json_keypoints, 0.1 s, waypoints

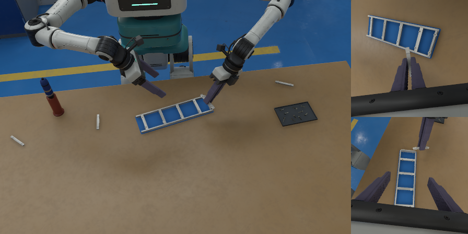R 442 47 970, -15 55 -82, 96 26 0, 96. L 432 235 858, 12 -46 -88, -62 66 -43, 8. Base. Camera 1350 150 1920, -62 -3 -78, 1 100 -5
{"right": {"points": [459.9, -19.5, 1068.9, 385.7, 31.3, 970.5, 497.6, 61.9, 970.2]}, "left": {"points": [416.8, 290.3, 963.3, 423.0, 244.5, 851.6, 440.3, 226.0, 863.7]}, "base": [0.0, 0.0, 0.000]}

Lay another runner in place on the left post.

{"right": {"points": [459.6, -20.0, 1069.7, 385.4, 30.7, 971.2, 497.2, 61.3, 971.0]}, "left": {"points": [411.9, 257.1, 970.6, 426.9, 192.2, 870.2, 436.4, 178.8, 882.4]}, "base": [0.3, 0.5, 0.000]}
